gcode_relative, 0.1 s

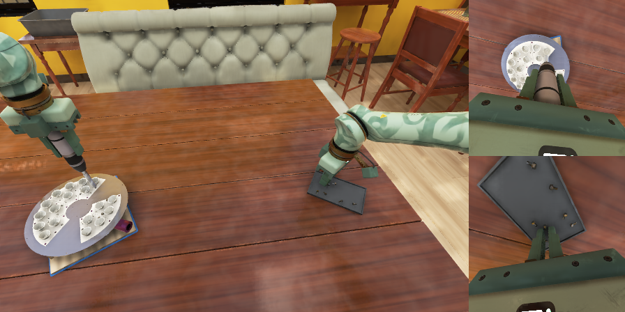R 552 -334 776, 4 2 -100, -55 84 -1, 8. L 602 313 937, 1 0 -100, 1 -100 0, 32. Base. Head -8 46. Camera 177 -11 1303, 69 -10 -72, -14 -99 0

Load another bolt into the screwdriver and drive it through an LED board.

T1 G91 G1 X0.0 Y0.0 Z0.0 A0.0 B0.0 C0.0 S9.2
T2 G91 G1 X0.0 Y0.0 Z0.0 A0.0 B0.0 C0.0 S22.4
